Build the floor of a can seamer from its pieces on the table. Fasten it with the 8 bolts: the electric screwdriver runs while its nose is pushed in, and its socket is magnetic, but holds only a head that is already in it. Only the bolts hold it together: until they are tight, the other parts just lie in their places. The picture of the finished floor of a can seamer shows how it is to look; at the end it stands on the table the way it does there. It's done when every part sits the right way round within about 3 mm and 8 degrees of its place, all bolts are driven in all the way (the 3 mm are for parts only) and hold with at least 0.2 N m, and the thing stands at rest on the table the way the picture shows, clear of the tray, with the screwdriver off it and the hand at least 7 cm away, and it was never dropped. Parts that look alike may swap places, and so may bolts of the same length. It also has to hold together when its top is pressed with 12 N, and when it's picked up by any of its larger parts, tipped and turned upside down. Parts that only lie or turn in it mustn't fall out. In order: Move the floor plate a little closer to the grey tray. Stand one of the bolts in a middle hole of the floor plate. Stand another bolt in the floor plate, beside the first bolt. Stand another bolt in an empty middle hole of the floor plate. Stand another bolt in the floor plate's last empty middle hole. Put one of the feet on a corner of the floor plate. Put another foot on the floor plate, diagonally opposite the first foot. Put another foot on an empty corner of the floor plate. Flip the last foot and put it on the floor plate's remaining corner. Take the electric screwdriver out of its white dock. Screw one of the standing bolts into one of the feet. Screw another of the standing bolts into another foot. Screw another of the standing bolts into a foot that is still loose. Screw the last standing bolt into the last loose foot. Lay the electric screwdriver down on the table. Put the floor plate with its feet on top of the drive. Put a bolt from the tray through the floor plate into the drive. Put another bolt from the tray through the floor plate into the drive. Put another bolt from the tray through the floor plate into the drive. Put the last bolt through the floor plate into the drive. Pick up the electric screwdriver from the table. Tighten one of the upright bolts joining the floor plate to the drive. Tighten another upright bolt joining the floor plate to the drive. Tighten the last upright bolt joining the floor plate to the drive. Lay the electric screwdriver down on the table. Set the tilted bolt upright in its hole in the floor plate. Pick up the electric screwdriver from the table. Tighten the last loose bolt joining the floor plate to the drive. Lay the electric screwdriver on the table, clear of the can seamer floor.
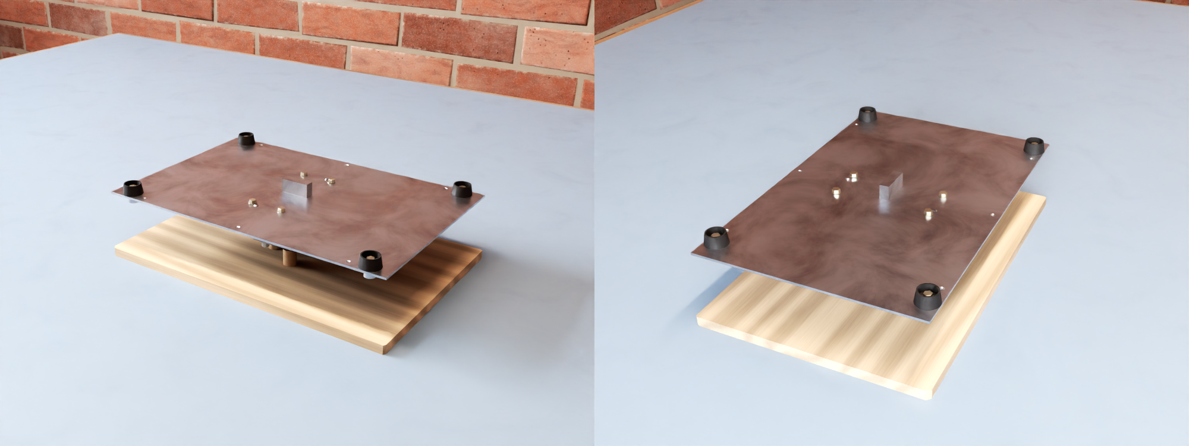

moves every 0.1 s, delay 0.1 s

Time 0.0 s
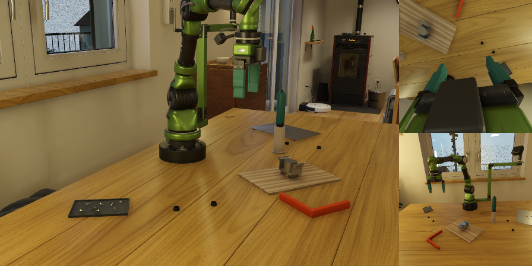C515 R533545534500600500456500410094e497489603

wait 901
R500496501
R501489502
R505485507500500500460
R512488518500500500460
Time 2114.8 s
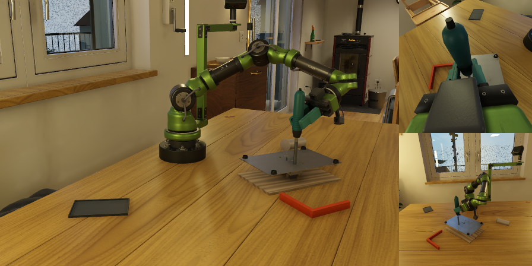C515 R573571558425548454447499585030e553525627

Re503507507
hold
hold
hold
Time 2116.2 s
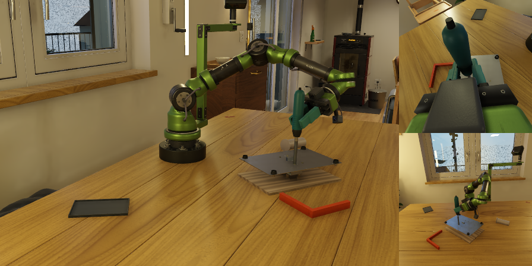C515 R573570558427548451444499583030e553525630

R500496500
hold
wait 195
R500498500
R500492500
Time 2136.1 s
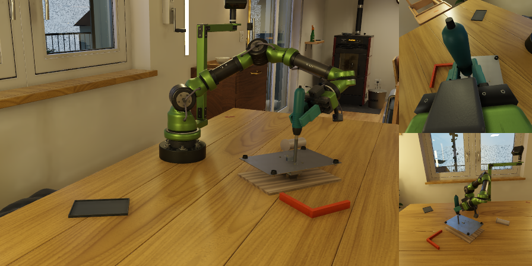C515 R573569558427548451444499583030e553524630

R499484499
R493480495501499499500
R485481490502498496500
R476489482505498492500
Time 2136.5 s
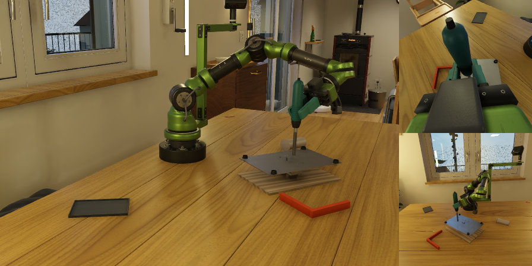C515 R571562556428550451443499582030e551521630

R469497477509498488500
R467501477511497486500
R468502479511497485500
R468504481510497485500
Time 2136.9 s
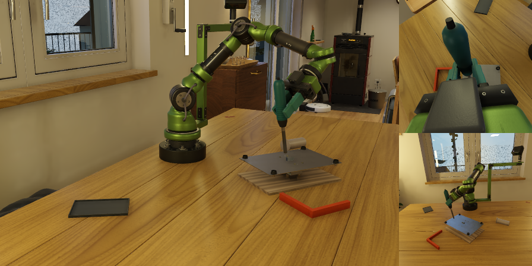C515 R557561547442569457440499580030e539506626

R468504481510497485500
R469505481511497486500
R469506481512497486500
R469508481512497486500
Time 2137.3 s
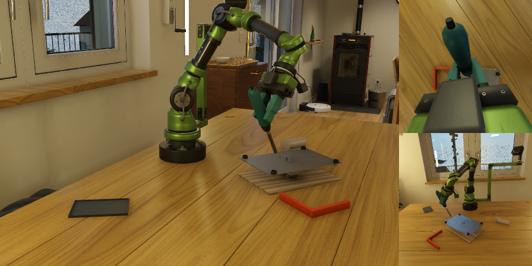C515 R543564538461586468436500577030e523495618

R469511482511497486500
R470513484511498486500
R471515486512498487500
R472518486512497487500
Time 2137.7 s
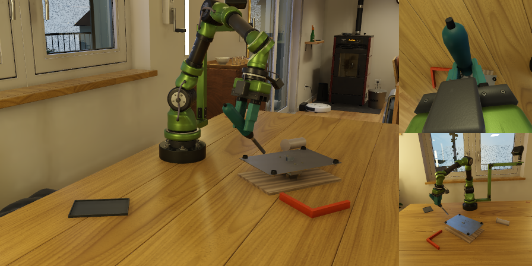C515 R530570530483597484433500574030e513492610

R472521486512497487500
R473524487512497487500
R475526488513497487500
R476527489513497487500
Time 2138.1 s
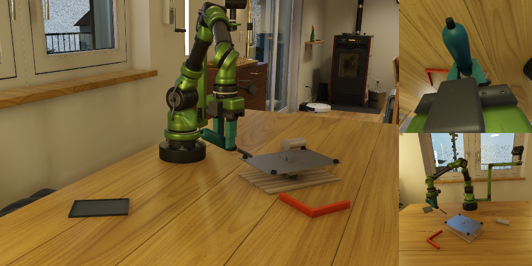C515 R518580524503600503430500571030e511494597

R478528491512497487500
R480528492512497487500
R481528493512497488500
R482528494511497490500
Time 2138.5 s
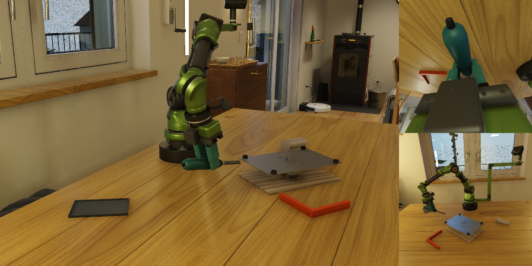C515 R508593520522595523427501568030e508503578

R484527495509497492500
R488525496506498495500
R491522497503499497500
R495517498
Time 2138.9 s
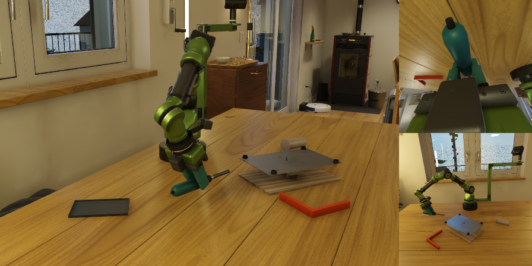C515 R502605518531588536424500565030e502515564

R497512499
R499505500
R499501500
hold
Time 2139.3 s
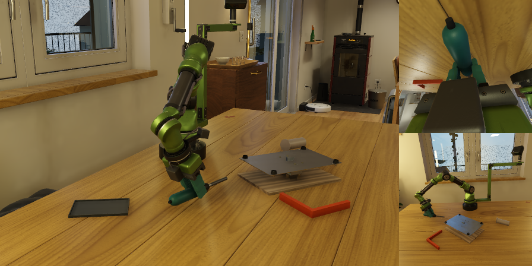C515 R501609518532588536424501565030e501518561

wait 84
R500502500
R500507500501500500500
R500509500
R499508499
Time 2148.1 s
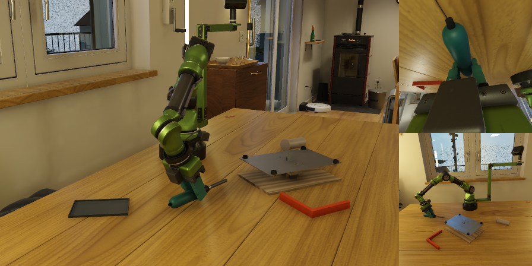C515 R501611518532587537424500565030e501519560

R499506499
R499505499
R500504499
R500503500
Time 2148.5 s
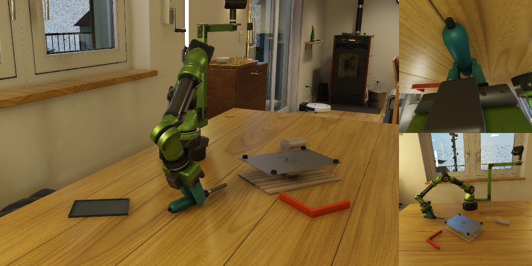C515 R501614517532588537424500565030e501521559

R500502500501501500500
hold
R500500500500500500500
hold
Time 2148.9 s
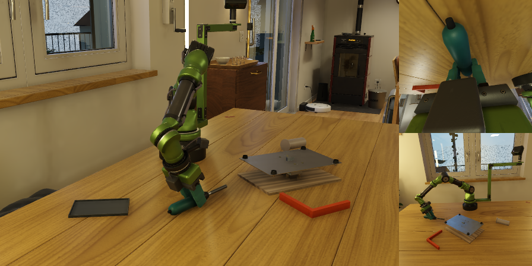C515 R501615517532587537425500566030e501522558

hold
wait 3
Re494498500
hold
hold
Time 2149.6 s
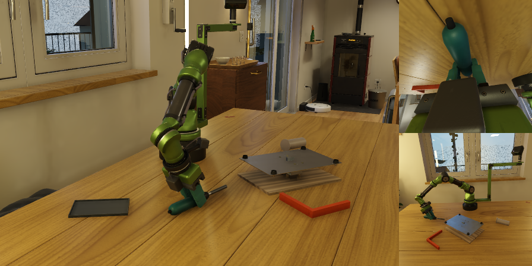C515 R501615517532587537425500566030e500522558

hold
hold
R500500500500500500520
hold
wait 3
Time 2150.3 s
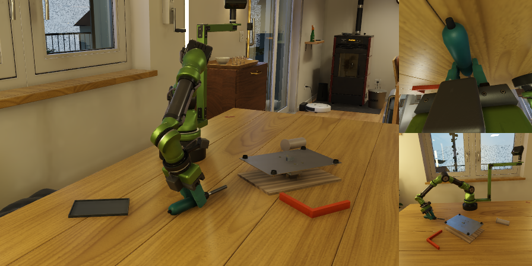C515 R501615517532587537425500566040e500522558

hold
hold
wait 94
R500496500
R500490500
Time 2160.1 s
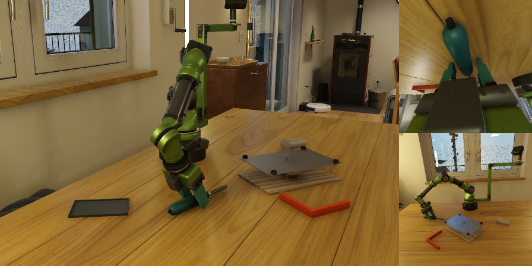C515 R501615517532587537425500566050e500522558

R500483500
R499477500
R500472500
R501469500
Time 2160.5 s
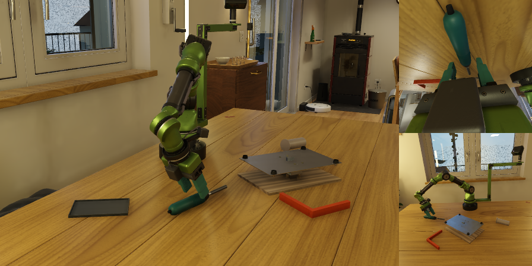C515 R500607517532587537425500566050e500518561

R502470500
R501473500
R500477500
R499481500
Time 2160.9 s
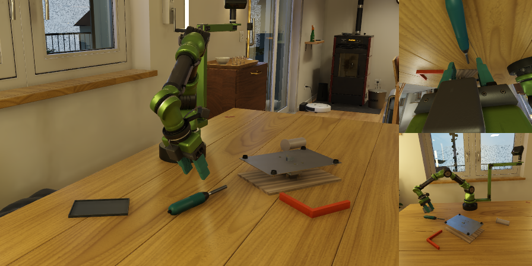C515 R501594517532587537425500566050e499512565

R499485500
R499489500
R499494500
hold
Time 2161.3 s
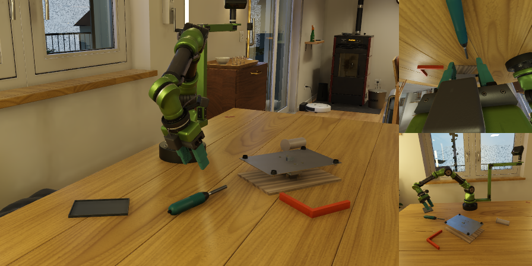C515 R500588517532587537425500566050e498510567

hold
hold
hold
hold
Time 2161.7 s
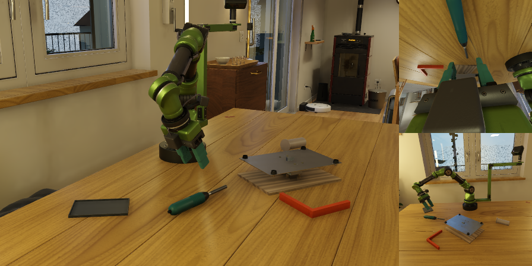C515 R500588517532587537425500566050e498510567

hold
hold
hold
hold
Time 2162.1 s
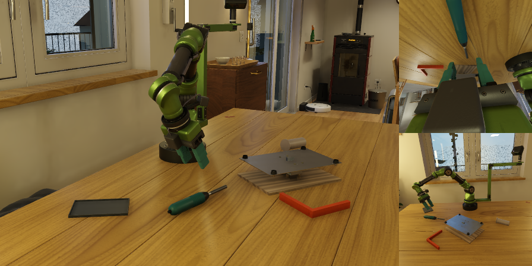C515 R500588517532587537425500566050e498510567

done
